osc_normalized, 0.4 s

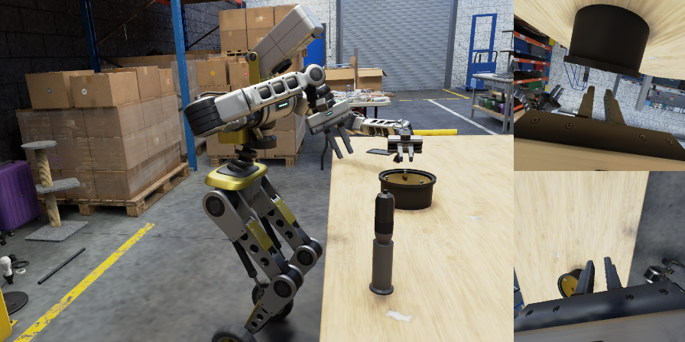R 408 -300 221, 43 0 -91, -78 -50 -37, 19. L 526 38 126, 16 -96 -25, 99 17 0, 19. Base. Camera 649 -1258 467, -44 85 -28, 89 45 -6

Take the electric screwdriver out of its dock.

[0.000, 0.000, 0.000, 0.000, 0.000, 0.000, 0.66, 0.000, 0.000, 0.033, 0.000, 0.000, 0.000, 0.66, 0.000, 0.000, 0.000]
